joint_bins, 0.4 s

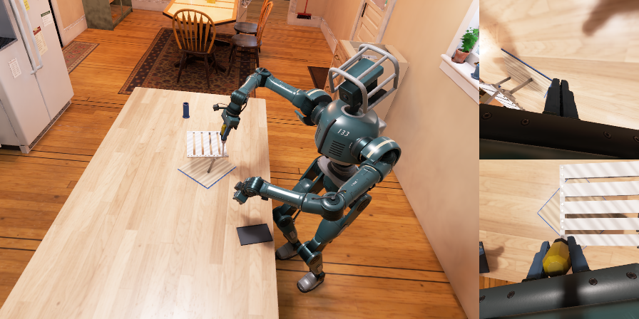R joints 108 68 -101 111 -95 83 -129, 473 -333 266, 29 -5 -96, -15 -99 0, 28. L joints 77 16 -92 73 -76 52 -7, 523 -68 125, 1 -60 -80, 81 47 -34, 2. Torso joints 392. Base. Camera 1070 781 1180, -41 -65 -64, -88 47 9

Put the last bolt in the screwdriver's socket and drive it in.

128 128 128 128 128 128 128 34 112 121 152 117 136 123 15 0 128 128 128 128
